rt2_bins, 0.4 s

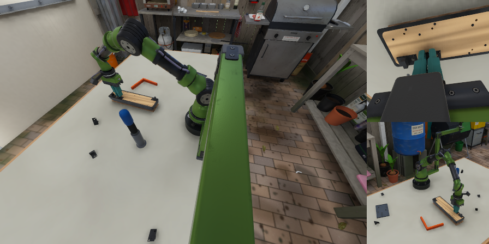R 510 -63 66, 1 1 -100, -99 10 -1, 7. Camera -3 427 540, 14 -60 -78, -97 -23 0

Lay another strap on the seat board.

0 128 129 129 128 128 128 196
